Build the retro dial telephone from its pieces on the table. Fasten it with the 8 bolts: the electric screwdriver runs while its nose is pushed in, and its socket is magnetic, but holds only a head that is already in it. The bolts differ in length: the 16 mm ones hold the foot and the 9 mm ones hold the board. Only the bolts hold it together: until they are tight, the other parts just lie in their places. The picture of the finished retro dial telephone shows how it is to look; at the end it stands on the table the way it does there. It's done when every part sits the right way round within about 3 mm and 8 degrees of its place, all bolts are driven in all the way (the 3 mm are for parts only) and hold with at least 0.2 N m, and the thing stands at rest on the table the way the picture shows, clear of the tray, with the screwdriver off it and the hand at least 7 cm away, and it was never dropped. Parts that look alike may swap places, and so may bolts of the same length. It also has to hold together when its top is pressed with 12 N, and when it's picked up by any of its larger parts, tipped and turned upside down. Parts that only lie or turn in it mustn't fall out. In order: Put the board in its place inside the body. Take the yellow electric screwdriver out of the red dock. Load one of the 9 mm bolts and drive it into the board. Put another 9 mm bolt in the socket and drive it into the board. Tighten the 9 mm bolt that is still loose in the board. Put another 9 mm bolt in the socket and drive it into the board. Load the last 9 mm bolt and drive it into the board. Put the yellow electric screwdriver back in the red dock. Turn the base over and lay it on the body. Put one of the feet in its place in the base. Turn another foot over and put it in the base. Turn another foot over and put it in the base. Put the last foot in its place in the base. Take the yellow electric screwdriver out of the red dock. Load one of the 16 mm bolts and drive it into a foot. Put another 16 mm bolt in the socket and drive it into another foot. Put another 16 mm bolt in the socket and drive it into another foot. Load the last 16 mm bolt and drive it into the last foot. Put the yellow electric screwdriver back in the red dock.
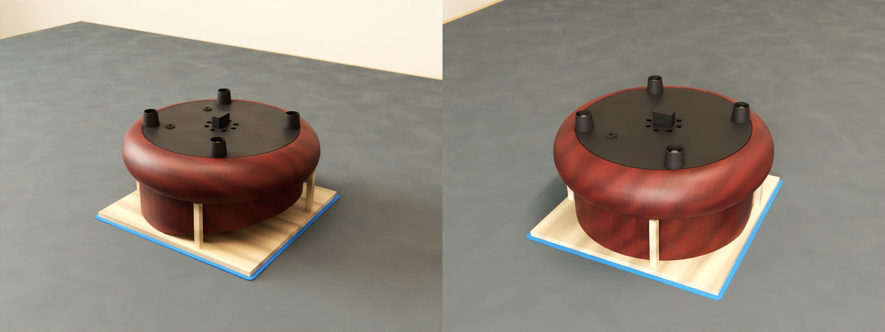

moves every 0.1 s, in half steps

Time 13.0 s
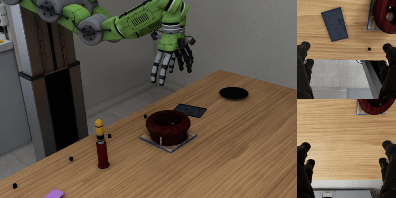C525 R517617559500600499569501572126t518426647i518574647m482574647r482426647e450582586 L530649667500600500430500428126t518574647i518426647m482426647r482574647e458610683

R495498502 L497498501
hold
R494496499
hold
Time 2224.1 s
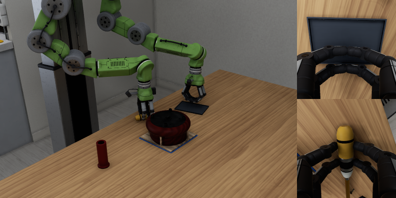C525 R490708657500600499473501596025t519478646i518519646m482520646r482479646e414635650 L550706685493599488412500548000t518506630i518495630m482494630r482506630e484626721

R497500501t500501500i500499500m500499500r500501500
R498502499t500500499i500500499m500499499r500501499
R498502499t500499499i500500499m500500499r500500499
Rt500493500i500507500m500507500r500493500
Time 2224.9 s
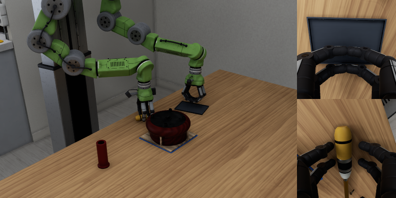C525 R490708657500600499473501596044t519470646i518530646m482531646r482469646e414635650 L550706685493599488412500548000t518506630i518495630m482494630r482506630e485626721

R498500499t500503500i500495500m500495500r500505500
Rt500509498i500486497m500486497r500514497
Rt500501500i500499500m500499500r500501500
Rt500500501i500501501m500501501r500499501
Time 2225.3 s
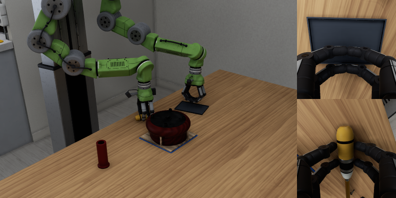C525 R490708657500600499473501596032t519475646i518523645m482523645r482476646e414635650 L550706685493599488412500548000t518506630i518495630m482494630r482506630e485626721

Rt500498501
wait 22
Ri500499500m500499500r500501500
Rt500502499i500497499m500497499r500503499
Rt500507498i500490497m500490497r500511497
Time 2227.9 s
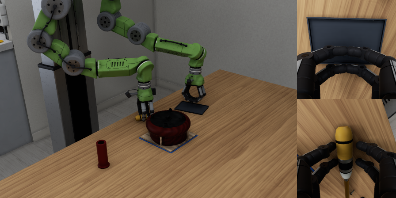C525 R490708657500600499473501596033t519475646i518524646m482525646r482475646e414635650 L550706685493599488412500548000t518506630i518495630m482494630r482506630e485626721

Rt500512496i500483494m500483494r500518494
Rt500514496i500480493m500480493r500521493
Rm500483494
Ri500484495m500484495
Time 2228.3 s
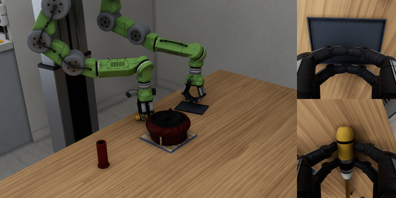C525 R490708657500600499473501596024t519479645i518519644m482519644r482479646e414635650 L550706685493599488412500548000t518506630i518495630m482494630r482506630e485626721

Ri500485495m500485495
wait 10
Rt500513495i500483494m500483494r500521492
Rt500523490i500470485m500470485r500533483
Rt500528486i500463479m500463479r500540477
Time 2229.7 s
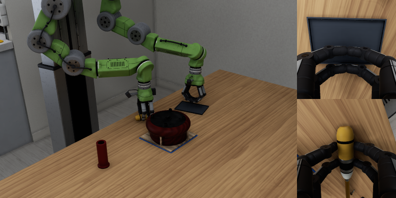C525 R490708657500600499473501596023t519479645i518519645m482519645r482480645e414635650 L550706685493599488412500548000t518506630i518495630m482494630r482506630e485626721

hold
hold
Ri500463479
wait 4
Rr500539477
hold
hold
hold
R497496501
R497486501
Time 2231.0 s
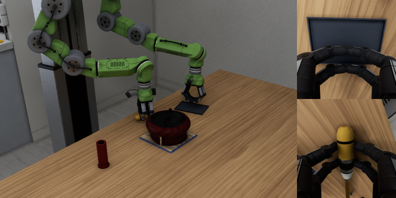C525 R490708657500600499473501596022t519480645i518518644m482519644r482480645e414635650 L550706685493599488412500548000t518506630i518495630m482494630r482506630e485626721

R498480499
R498484499
hold
hold
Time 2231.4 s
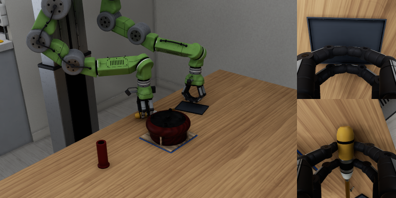C525 R490706657500600499473501596022t519480645i518518644m482519644r482480645e413634650 L550706685493599488412500548000t518506630i518495630m482494630r482506630e485626721

hold
hold
hold
hold
hold
hold
hold
hold
hold
hold
hold
hold
hold
hold
Rr500540476
Rt500527486
Rm500463480
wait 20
R497494501 L498496499500498500500t500494496i500510494m500511494r500490494
R491486500 L498490495502490501500t500493495i500512492m500512492r500488492
R480478500 L497482488504478502500
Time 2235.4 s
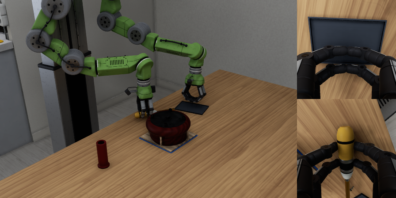C525 R490705657500600499473501596022t519480645i518518644m482519644r482480645e413634650 L550706685493599488412499547000t518506630i518495630m482494630r482506630e485625721

R460470502 L494472475505462504500t500495497i500508495m500508495r500492495
R440468502 L488466464508448506500t500500499i500501498m500501498r500499498
R423478501 L482466452510434507500t500505500i500495500m500496500r500505500
R415496499 L471472448510424507500t500503500r500504500
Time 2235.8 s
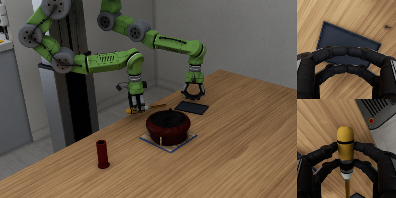C525 R477699657500600499473501596022t519480645i518518644m482519644r482480645e400631649 L548699677493599491401494508000t518508630i518494630m482493630r482507630e485621718

R422516498500502500500 L458482451510420507500t500504501i500495501m500495501r500505501
R435528497e441512491 L445494460511420505500t501503501i500496501e475500491
R457528498500500500500 L435502473511420505500m500497500r500503500
R476520500 L430508486511420505500t500503500i500497500m500497500r500503500e461514509
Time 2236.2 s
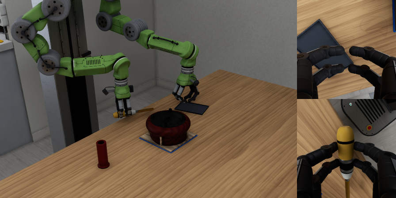C525 R463704656501600499473501596022t519480645i518518644m482519644r482480645e387632647 L536698668494600496414492449008t519512631i518488631m482488631r482511631e480619716

L429516497511420505500m500498500e458524516
R496502500 L431528507512422503500t500501500e461524520
L443530510510430502500e468520518
L453530512508442501500
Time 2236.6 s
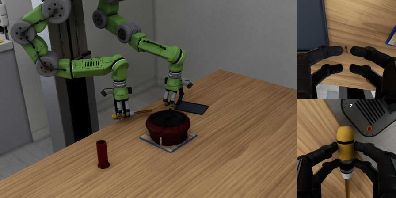C525 R462705656501600499473501596022t519480645i518518644m482519644r482480645e386634647 L522703669493600500456497410011t518514631i518486630m482487631r482514631e471624720

R499498502 L469524510506458501500
L482516505504474502500
L492508503502488501500
hold
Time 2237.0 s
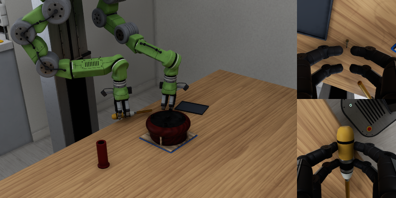C525 R462705657500600499473501596022t519480645i518518644m482519644r482480645e386634647 L518707670492600502477500403011t519513631i518486630m482487631r482514631e469624721

Rm500464480
hold
hold
hold
hold
hold
hold
hold
hold
hold
hold
hold
hold
Rm500464481
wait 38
Rr500540475
hold
hold
hold
hold
hold
hold
hold
hold
hold
hold
hold
hold
hold
hold
hold
hold
hold
hold
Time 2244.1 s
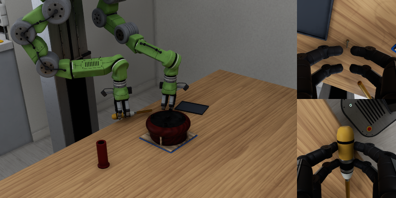C525 R462705657500600499473501596022t519480645i518519644m482519645r482481645e386634647 L518707670492600502477500403011t519513631i518486630m482487631r482514631e469624721

L498500499500504500500
L498500499498510499500
L497498501498508499500e497508503
L497498501
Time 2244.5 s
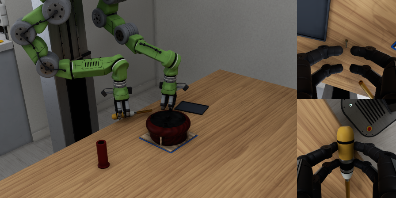C525 R462706656500600499473501596022t519480645i518519644m482519645r482481645e386635647 L517707670493600502472500404011t519513631i518486630m482487631r482514631e469625721

hold
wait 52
Rm501464481
Ri501463479m501464481
Ri501463479m501464481 L499506502
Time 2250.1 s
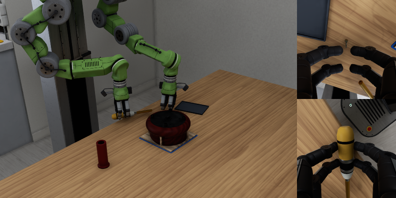C525 R462705657500600499473501596022t519480645i518519644m482519645r482481645e386635647 L517707670493600502473500404011t519513631i518486630m482487631r482514631e468625721

Ri501463479 L499514502
Ri501463479 L497522501e501522498
Ri501463479m501464481e500496500 L498526499500500500500
Ri501463479 L497522501e503518497
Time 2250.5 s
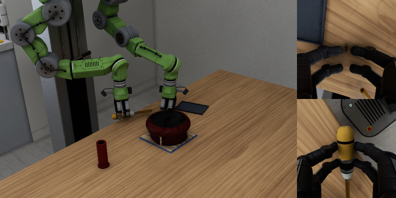C525 R462705657500600499473501596022t519480645i518519644m482519645r482481645e386635646 L517712670492600502473500404011t519513631i518486630m482487631r482514631e469629721

Ri501463479 L500512500
Ri501463479 L497508501
Ri501463479
Ri501463479
Ri501463479
Ri501463479
Ri501463479m501464481
Ri501463479m501464481
Ri501463479m501464481
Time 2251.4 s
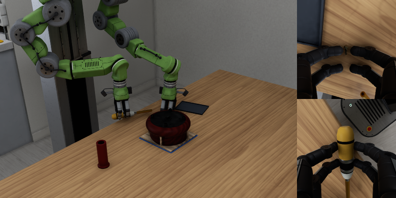C525 R462705657500600499473501596022t519480645i518519644m482519645r482481645e386635647 L517714670493600502473500404011t519513631i518486630m482487631r482514631e469630721

Ri501463479m501464481
Ri501463479m501464481
Ri501463479m501464481 L499500502
Ri501463479m501464481 L500502504
Ri501463479m501464481 L500504504
Ri501463479m501464481 L498506504
Ri501463479m501464481 Lt499501501
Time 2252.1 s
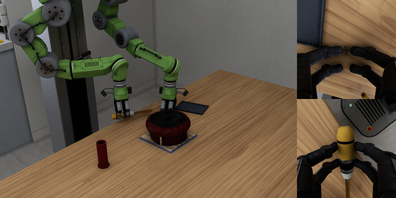C525 R462705657501600499473501596022t519480645i518519644m482519645r482481645e386635647 L517714670493600501473499404011t518513630i518487630m482487631r482514631e469630721

Ri501463479m501464481 L498504504t500499501i500501501m500501500r500498500
Ri501463479m501464481 Lt500498500i500502500m500503499r500497499
Ri501463479m501464481 Lt500497499i500505498m500506497r500494497
Ri501463479m501464481 Lt500497499
Ri501463479m501464481 Lm500504498
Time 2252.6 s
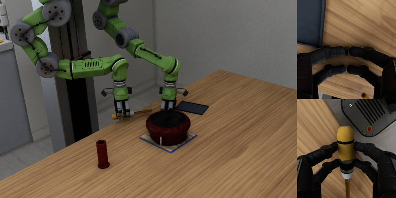C525 R462705657500600499473501596022t519480645i518519644m482519645r482481645e386635647 L517714670493600501473499404004t518511629i518491628m482492628r482508628e469630721

Ri501463479m501464481 Lt500498499i500502499r500498499
Ri501463479m501464481 L499502502t500498500i500502500m500502500
Ri501463479m501464481 L499504502r500498500
Ri501463479m501464481 Li500502500
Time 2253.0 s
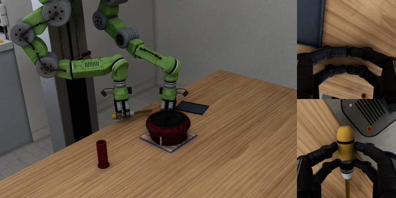C525 R462705657501600499473501596022t519480645i518519644m482519645r482481645e386635647 L517714670493600502473500404001t518509628i518492628m482493628r482507628e469630721

Ri501463479m501464481 Lt500498501m500502500r500498500
Ri501463479m501464481r501540476 Li500502500
Ri501463479m501464481r501540476 Lr500498499
Ri501463479m501464481 Lt500498500i500503499m500502499r500497499
